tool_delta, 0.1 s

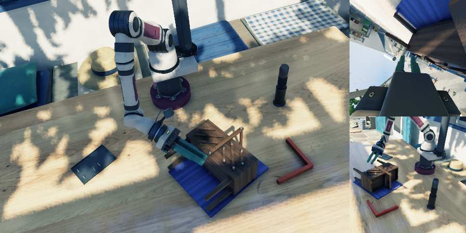R -33 798 532, 81 38 -45, 33 34 88, 16. Camera 947, -11 74 66, 99 14 0

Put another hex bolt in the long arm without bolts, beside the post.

R532482464501519471497
